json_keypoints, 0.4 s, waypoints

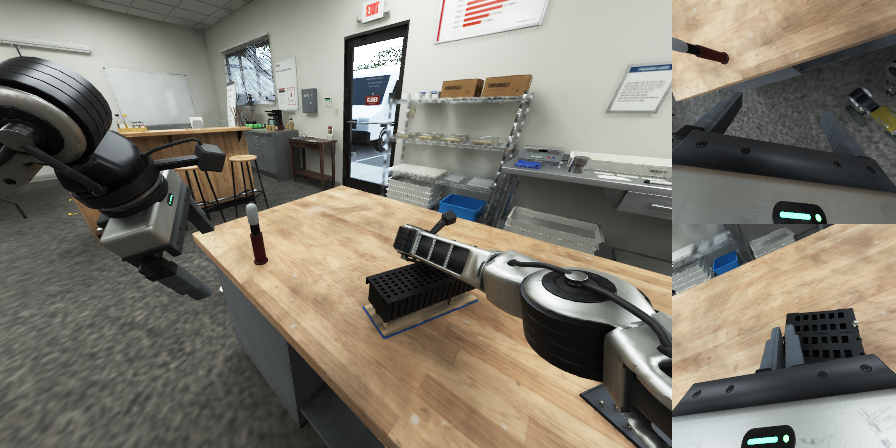R 724 -153 126, 67 -58 -46, -66 -75 -3, 6. L 347 281 289, 42 0 -91, -78 -51 -36, 108. Base. Camera 129 22 480, 87 22 -45, 24 -97 0
{"right": {"points": [643.0, -83.8, 181.2, 732.6, -143.2, 126.2, 715.4, -162.6, 125.3]}, "left": {"points": [296.7, 281.2, 398.2, 297.3, 248.0, 266.3, 397.1, 313.5, 312.3]}, "base": [0.0, 0.0, 0.000]}

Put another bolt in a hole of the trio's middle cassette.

{"right": {"points": [642.9, -86.3, 181.1, 730.5, -147.8, 125.9, 717.2, -162.8, 125.2]}, "left": {"points": [296.6, 281.2, 398.2, 297.1, 248.0, 266.3, 397.0, 313.6, 312.3]}}
